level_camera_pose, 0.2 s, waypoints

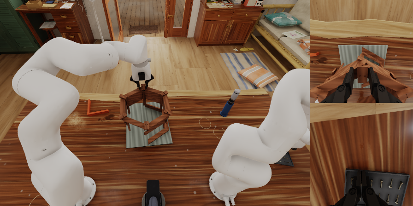R 714 774 354, 19 98 -2, -8 0 -100, 2. L -72 604 641, 1 100 1, 99 -1 11, 33. Camera 804, 0 77 64, 100 0 0
R679693338519598498492500400002 L482651410501600501599499511033

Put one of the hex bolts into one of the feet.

R678694338519598498492499400000 L483651410500600501599500511033
